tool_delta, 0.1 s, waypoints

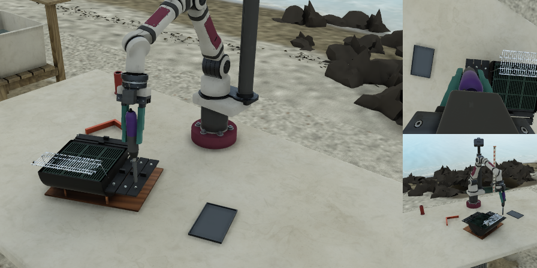R -175 598 1047, -6 96 -26, -97 0 25, 29. Camera 839, 1 49 87, 100 -1 0

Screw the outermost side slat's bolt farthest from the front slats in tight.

R497500511500499500471
